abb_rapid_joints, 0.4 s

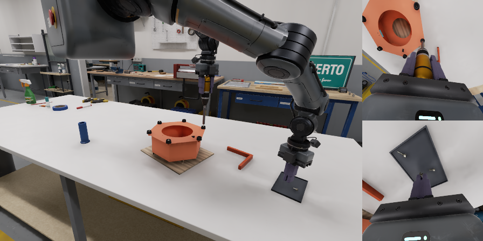R joints 60 44 -91 49 -63 -1 -76, 502 -464 801, -5 1 -100, -16 -99 0, 3. L joints 115 -7 -124 88 -54 26 81, 460 -62 1067, 0 0 -100, 97 -26 0, 35. Torso joints 519. Base. Camera -178 -644 1221, 61 72 -33, 77 -64 2
T_ROB_R: MoveAbsJ [60.4,44.0,-90.8,48.7,-62.7,-1.2,-76.5], vmax, fine, tool0;
T_ROB_R: g_MoveTo 2.6;
T_ROB_L: MoveAbsJ [114.7,-7.0,-124.0,87.9,-53.7,25.7,80.9], vmax, fine, tool0;
T_ROB_L: g_MoveTo 35.5;
Set_torso [519.2];
Set_base [0.0,0.0,0.0];

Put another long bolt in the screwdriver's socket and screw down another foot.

T_ROB_R: MoveAbsJ [60.4,44.0,-90.8,48.6,-62.7,-1.1,-76.5], vmax, fine, tool0;
T_ROB_R: g_MoveTo 0.2;
T_ROB_L: MoveAbsJ [114.5,-7.0,-124.1,87.9,-53.6,25.5,80.8], vmax, fine, tool0;
T_ROB_L: g_MoveTo 0.0;
Set_base [0.0,-0.1,0.0];
